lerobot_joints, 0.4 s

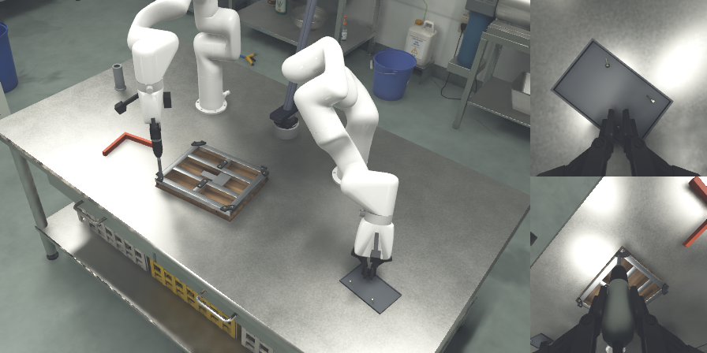R joints 26 7 -1 106 0 67 67, 524 -114 1005, 1 1 -100, -67 -75 -1, 31. L joints 43 42 -74 145 104 36 -85, 398 602 792, 37 21 -91, 49 -87 0, 11. Camera 1370 960 1989, -60 -46 -66, -63 78 3
{"right_j1.pos": 25.6, "right_j2.pos": 7.1, "right_j3.pos": -0.9, "right_j4.pos": 105.7, "right_j5.pos": 0.4, "right_j6.pos": 66.6, "right_j7.pos": 66.6, "right_grip.pos": 35, "left_j1.pos": 42.9, "left_j2.pos": 42.1, "left_j3.pos": -74.4, "left_j4.pos": 145.1, "left_j5.pos": 103.6, "left_j6.pos": 36.0, "left_j7.pos": -84.9, "left_grip.pos": 12}

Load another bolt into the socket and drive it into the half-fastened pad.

{"right_j1.pos": 25.6, "right_j2.pos": 7.5, "right_j3.pos": -0.9, "right_j4.pos": 106.7, "right_j5.pos": 0.4, "right_j6.pos": 65.4, "right_j7.pos": 66.5, "right_grip.pos": 0, "left_j1.pos": 43.0, "left_j2.pos": 42.0, "left_j3.pos": -74.5, "left_j4.pos": 145.4, "left_j5.pos": 103.7, "left_j6.pos": 35.9, "left_j7.pos": -85.1, "left_grip.pos": 12}
